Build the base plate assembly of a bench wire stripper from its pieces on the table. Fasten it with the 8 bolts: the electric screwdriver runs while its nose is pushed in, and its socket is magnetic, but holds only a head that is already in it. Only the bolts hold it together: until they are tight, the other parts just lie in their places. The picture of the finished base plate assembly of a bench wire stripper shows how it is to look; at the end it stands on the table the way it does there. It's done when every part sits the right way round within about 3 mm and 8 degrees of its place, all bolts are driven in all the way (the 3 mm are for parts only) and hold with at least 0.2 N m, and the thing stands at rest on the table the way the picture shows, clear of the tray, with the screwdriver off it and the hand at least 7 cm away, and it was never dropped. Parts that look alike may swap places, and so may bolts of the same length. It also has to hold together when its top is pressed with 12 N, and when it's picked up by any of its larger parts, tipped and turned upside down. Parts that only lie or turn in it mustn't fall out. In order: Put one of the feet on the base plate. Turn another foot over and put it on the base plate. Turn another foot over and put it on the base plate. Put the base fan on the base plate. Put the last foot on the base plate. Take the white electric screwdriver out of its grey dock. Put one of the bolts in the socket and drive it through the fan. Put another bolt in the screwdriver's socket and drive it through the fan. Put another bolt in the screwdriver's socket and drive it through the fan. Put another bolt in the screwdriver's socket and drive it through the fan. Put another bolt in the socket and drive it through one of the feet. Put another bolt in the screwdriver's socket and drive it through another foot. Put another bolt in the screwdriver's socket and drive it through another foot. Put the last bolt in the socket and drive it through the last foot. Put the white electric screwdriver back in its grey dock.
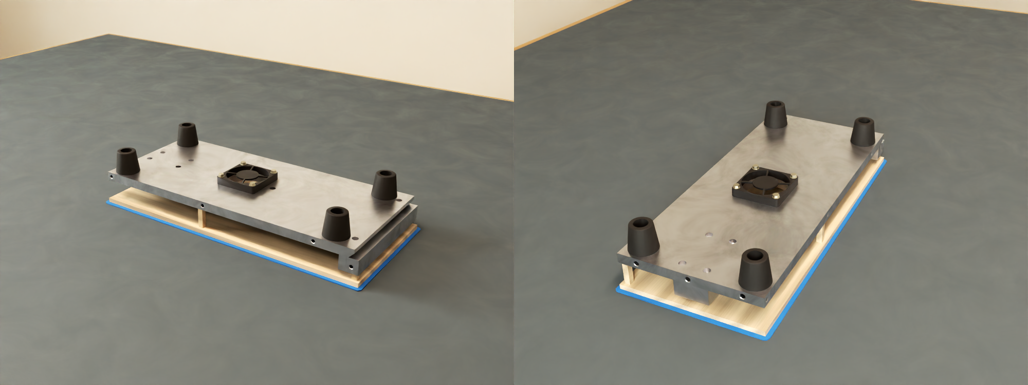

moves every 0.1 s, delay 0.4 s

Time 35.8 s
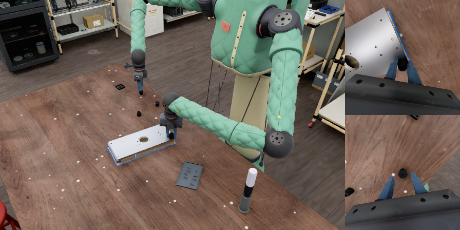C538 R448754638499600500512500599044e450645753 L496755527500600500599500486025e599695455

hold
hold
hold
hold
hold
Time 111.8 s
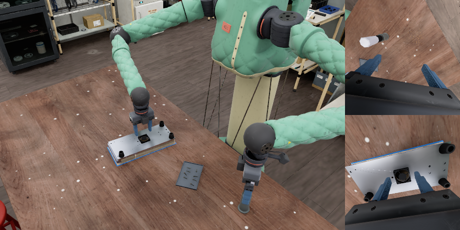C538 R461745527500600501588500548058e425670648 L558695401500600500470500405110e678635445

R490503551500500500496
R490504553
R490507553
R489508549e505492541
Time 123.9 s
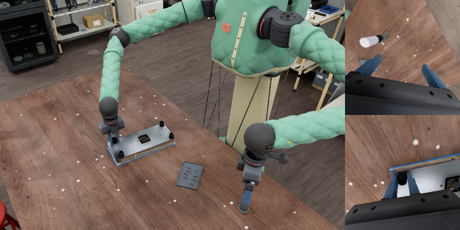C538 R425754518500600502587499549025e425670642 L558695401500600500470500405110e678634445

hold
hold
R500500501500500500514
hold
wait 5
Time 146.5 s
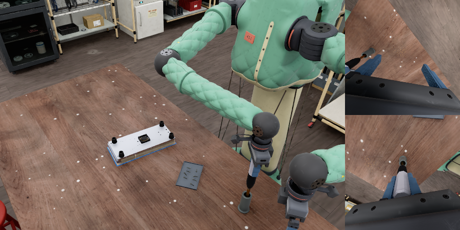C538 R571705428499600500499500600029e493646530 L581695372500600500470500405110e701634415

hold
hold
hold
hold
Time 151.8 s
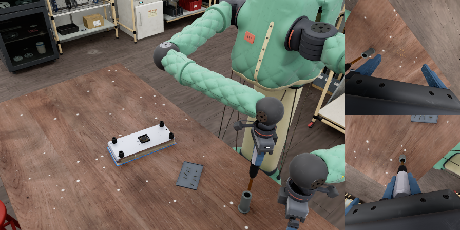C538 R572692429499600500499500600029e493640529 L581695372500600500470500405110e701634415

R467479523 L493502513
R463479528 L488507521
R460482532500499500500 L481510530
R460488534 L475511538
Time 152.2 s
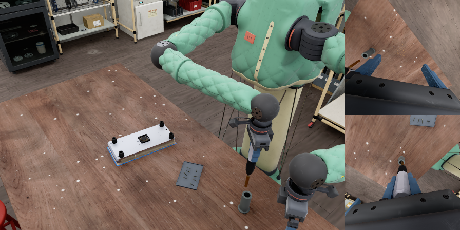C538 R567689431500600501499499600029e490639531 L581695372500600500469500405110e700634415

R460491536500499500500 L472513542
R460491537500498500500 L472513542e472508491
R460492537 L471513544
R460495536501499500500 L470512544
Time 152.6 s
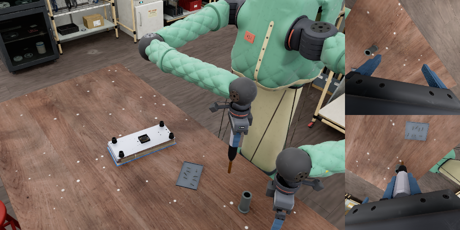C538 R551682443500600500498500600029e476636544 L574699382500600500469500405110e698635414

R461496534501498501500 L471513543
R461496534 L471514542
R461495536500498500500 L472514542
R460495538 L473514541e463511494
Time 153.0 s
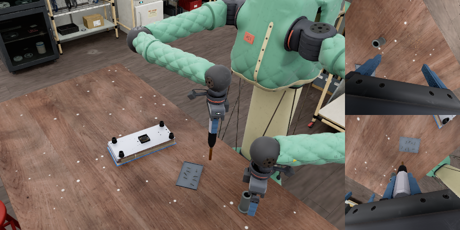C538 R533680458500600500496500600029e463636561 L562705400500600500470500405110e689638411

R460494538500499500500 L474514541500501500500
R461492538500498500500 L473515541500502500500
R462492538 L474518541500503500500
R460493537500499500500 L475519542501504500500
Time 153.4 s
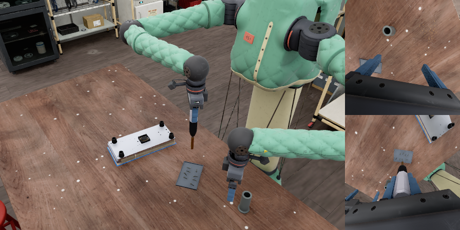C538 R516679473499600500493500600029e452635579 L549712417500600500470500405110e676643408

R459493537500498500500 L477521542500504500500
R458493537 L478523543500504500500e459518503
R460493537501499500500 L477522542500504501500
R460493536501499500500 L476521542500504501500
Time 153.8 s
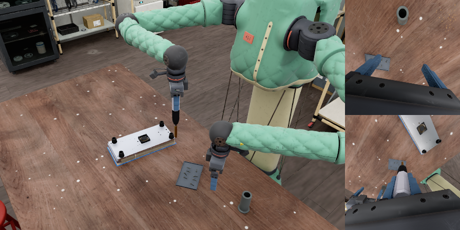C538 R499677489499600500491500600029e445635600 L538720434500600500466500406110e662648407

R464494533500498500500 L477522541500505500500
R469494530 L476521541500505500500e455519509
R478495523 L478520538500504500500
R485496515500499501500 L479518534500503500500
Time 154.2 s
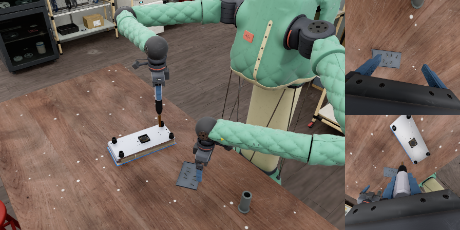C538 R481675504500600500489500599029e440633621 L528730452500600500461500408110e647655408

R493497507 L485514525500502501500
R498497502 L491508516500502501500
L497503509
L500500504
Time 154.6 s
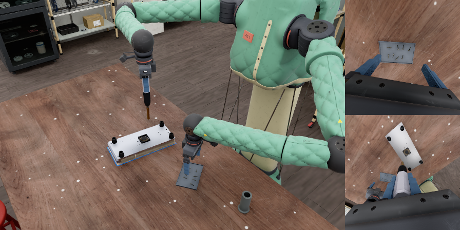C538 R469674515500600500487500599029e440633637 L517739468501600500455500411110e630663411

hold
hold
hold
hold
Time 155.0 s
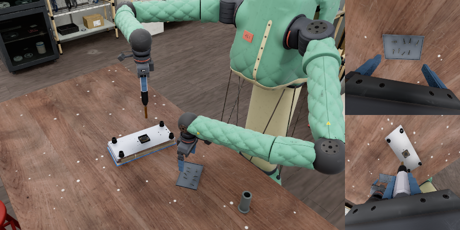C538 R467674516499600500486500599029e440633639 L514743475500600500453500412110e623667413

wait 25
L501500502500500500495
L500503505
L500508510
L500513516500499500495
L500518519e486512507
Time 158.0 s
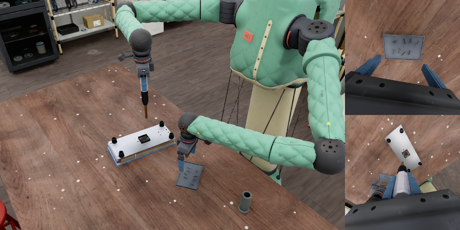C538 R467674516499600500486500599029e440633639 L514743475500600500453500412110e623667413

L500522519500500500495
L501521515
L501519511500500500495
L501513505
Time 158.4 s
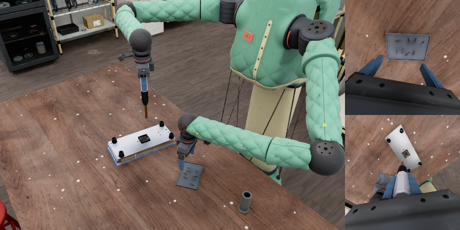C538 R467674516499600500486500599029e440633639 L513748479500600500454500411100e621670415

L501507502500500501495
L501503501
L501500500500500500495
hold
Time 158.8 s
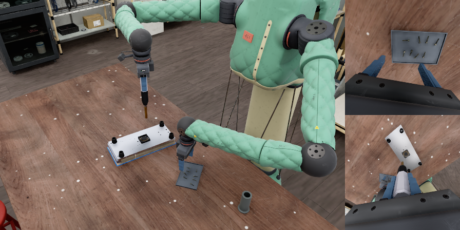C538 R467674516499600500486500599029e440633639 L513757485500600500454500411090e617675417

L501498500500500500495
hold
L501499500500500500495
hold
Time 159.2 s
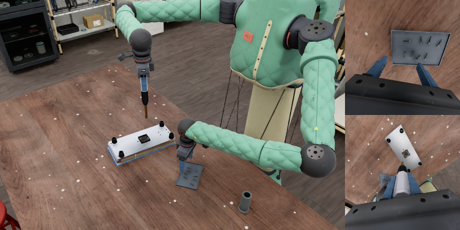C538 R467674516499600500486500599029e440633639 L513758485500600500454500411080e617676418

L501499500500500500495
hold
L501498501500500500495
hold
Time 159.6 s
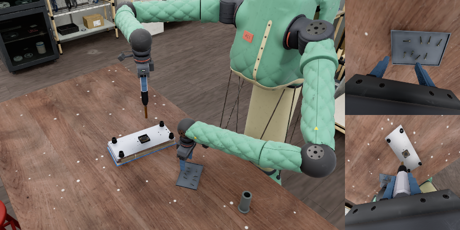C538 R467674516499600500486500599029e440633639 L513758485500600500454500411070e617676418

L501498500500500500495
L501499500
L501499500500500500495
hold
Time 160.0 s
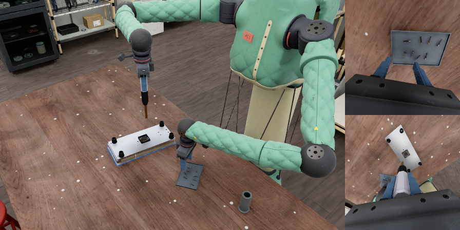C538 R467674516499600500486500599029e440633639 L513758485500600500454500411060e617676418

L501498500500500501495
hold
L501499501500500500495
hold
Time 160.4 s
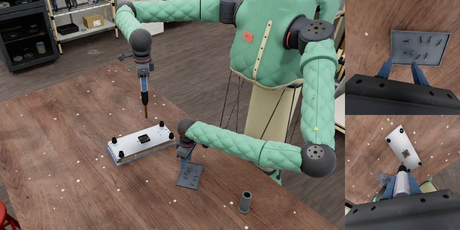C538 R467674516499600500486500599029e440633639 L513758485500600500454501411050e617676418

L501499501500500500495
hold
L501498500500500500495
hold
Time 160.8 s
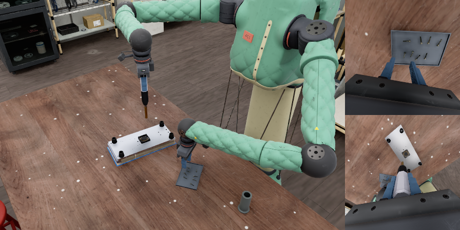C538 R467674516499600500486500599029e440633639 L513758485500600501454500411040e617676418

L501499500500500500481
hold
L502500500500499500500
L503501499
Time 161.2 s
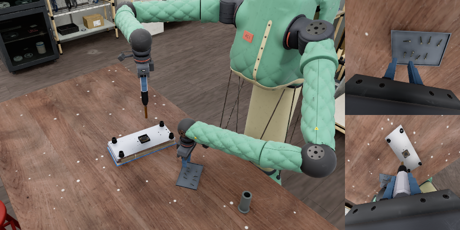C538 R467674516499600500486500599029e440633639 L513758485500600501454501411030e617676418

L505503498500498500500
L505504498
L504505498500498501500
L502505498
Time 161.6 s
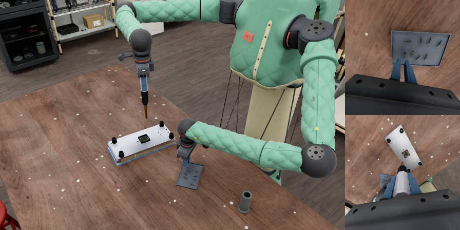C538 R467674516499600500486500599029e440633639 L514759485500600501455501411011e617677418

L502506499
L501505500
L501503501
hold
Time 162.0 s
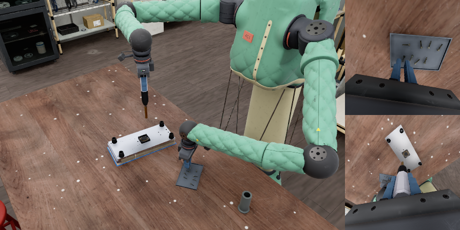C538 R467674516499600500486500599029e440633639 L515761484500600501457500410011e619677418

hold
L500499500
hold
hold
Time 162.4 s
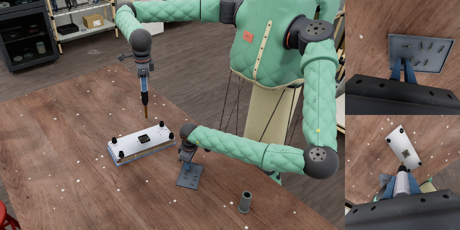C538 R467674516499600500486500599029e440633639 L515763484500600501457500410011e620679418

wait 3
L501499500
L501500500
L501501501
L501501501
L501501500
L501499500
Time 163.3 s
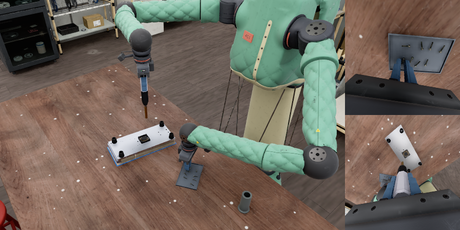C538 R467674516499600500486500599029e440633639 L515763483499600501457500410011e620679418

hold
hold
hold
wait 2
L501499501500500500489
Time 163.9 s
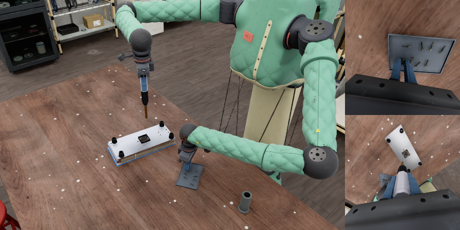C538 R467674516499600500486500599029e440633639 L515764483500600501457500410011e620679418

hold
hold
hold
hold
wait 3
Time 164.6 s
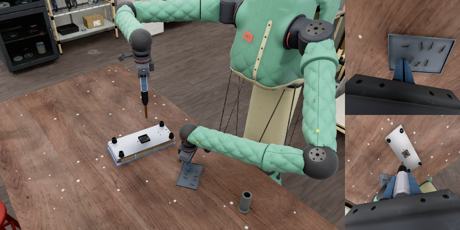C538 R467674516499600500486500599029e440633639 L515764483500600501457500410002e620679418

L501499500
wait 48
L501496501499500500500
L502493501
L502487501
L502480500
L501472500
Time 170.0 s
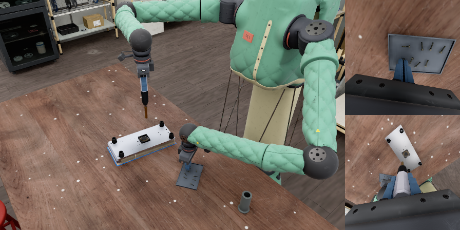C538 R467674516499600500486500599029e440633639 L515764483500600501457501410002e620679418

L501468501
L500468501
L500472501500500499500
L500480501
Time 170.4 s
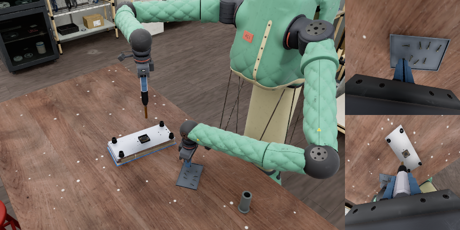C538 R467674516499600500486500599029e440633639 L516759483499600500457500410002e620677417

L501487501e494494499
L501494501
L501497501
hold
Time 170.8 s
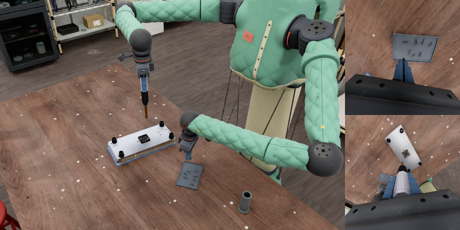C538 R467674516499600500486500599029e440633639 L515746484500600500457500410002e620672416

hold
hold
hold
hold
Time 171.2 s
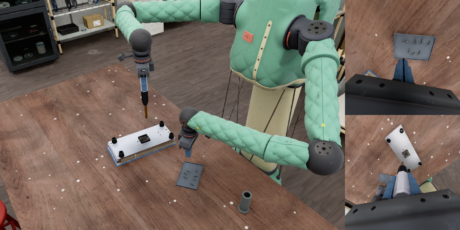C538 R467674516499600500486500599029e440633639 L515743484500600500457500410002e619670415

L500499500
L498499500500501500500
L497499500499502499500
L495499499499502499500
L493500499499502499500
L491500499499503499500
L490499499499504498500e485505506
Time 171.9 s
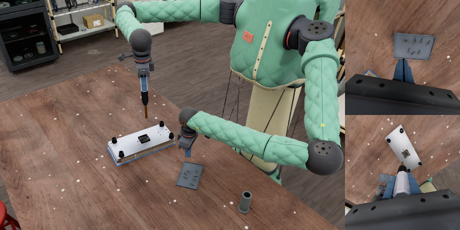C538 R467674516499600500486500599029e440633639 L515743484501600500456500410002e619670415

L489499498498504497500
L488499498498505497500
L486498498498506497500
L485498496498507497500e479503509
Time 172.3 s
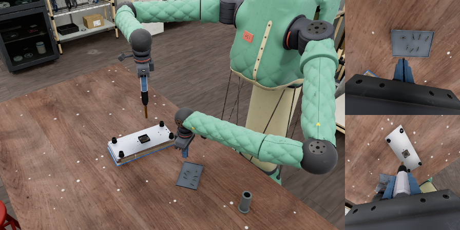C538 R467674516499600500486500599029e440633639 L511744483503600498452500412002e615670416

L484497496497508497500
L483496496496509496500
L481494496496510495500
L479493494495512495500
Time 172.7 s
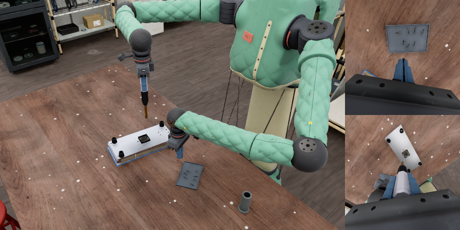C538 R467674516499600500486500599029e440633639 L505744482507600495446500416002e608670418

L478490493494515495500e468494513
L479489493494517494500
L480487493493518494500
L480485493492521495500
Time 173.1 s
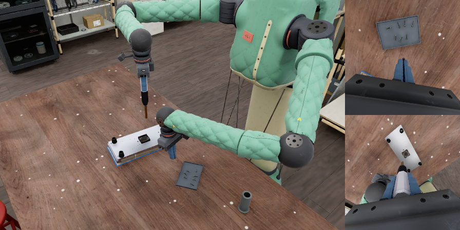C538 R467674516499600500486500599029e440633639 L497743480513599489434500425002e598669421

L481484494491523496500
L483484493490524496500
L483482493490527497500
L485482494490529498500
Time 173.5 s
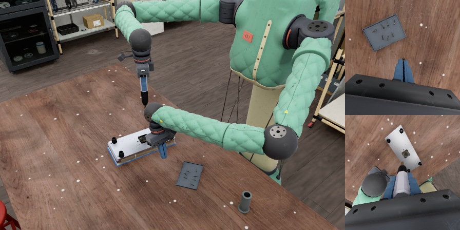C538 R467674516499600500486500599029e440633639 L487738477517595475417500445002e586664426

L486481496489531499500
L487481496488534500500
L487480498487538502500
L488479499487542504500
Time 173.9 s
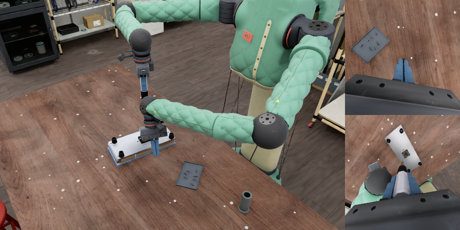C538 R467674516499600500486500599029e440633639 L479732473509590457402500480002e577654428

L490480502488542506500
L492482505490541507500e521476486
L495486506492537508500e522478486
L497487507493534509500e523480487
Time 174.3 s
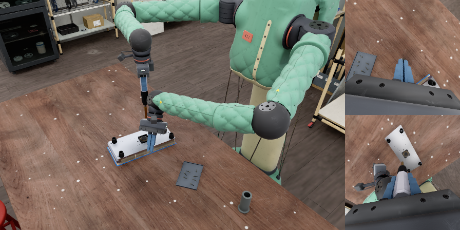C538 R467674516499600500486500599029e440633639 L473724472481580443405500532002e576642427

L499490509495532509500e524484487
L500488509497529509500e524484489
L503491510497528510500e523487490
L506495512498528510500e524495490
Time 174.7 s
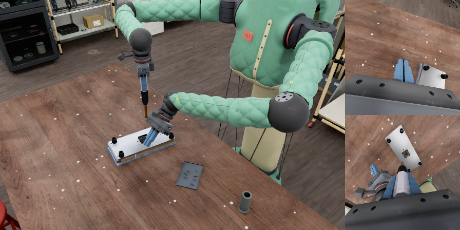C538 R467674516499600500486500599029e440632639 L469718474442568455439501579002e584630421

L506491511499526510500e524497490
L508496511501523509500e522505491
L509499511502521509500e520513492
Re500503495 L509500510502519508500e519517493
